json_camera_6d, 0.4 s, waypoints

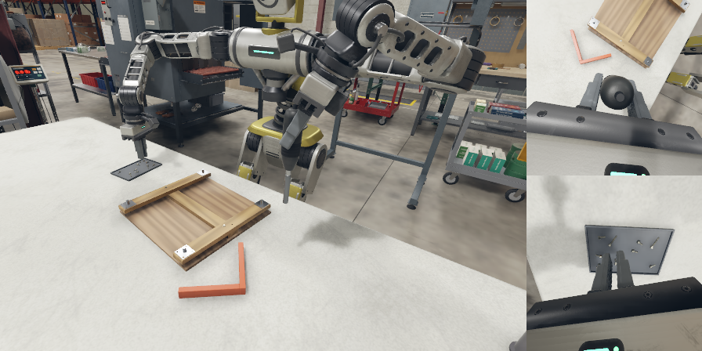R -436 -76 987, -4 88 48, -23 46 -86, 9. L 50 -71 497, -44 70 56, 35 -44 83, 36. Base. Camera 481, 4 -87 -48
{"right": {"position": [-0.436, -0.076, 0.987], "rotation": [0.973, 0.140, -0.181, -0.226, 0.463, -0.857], "gripper": 0.009}, "left": {"position": [0.050, -0.071, 0.497], "rotation": [-0.829, -0.557, 0.056, 0.351, -0.440, 0.827], "gripper": 0.036}, "base": [0.000, 0.000, 0.000]}

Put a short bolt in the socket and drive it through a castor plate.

{"right": {"position": [-0.455, -0.061, 1.003], "rotation": [0.953, 0.176, -0.246, -0.300, 0.450, -0.841], "gripper": 0.010}, "left": {"position": [0.050, -0.072, 0.497], "rotation": [-0.829, -0.557, 0.056, 0.351, -0.440, 0.827], "gripper": 0.026}, "base": [0.000, 0.000, 0.000]}
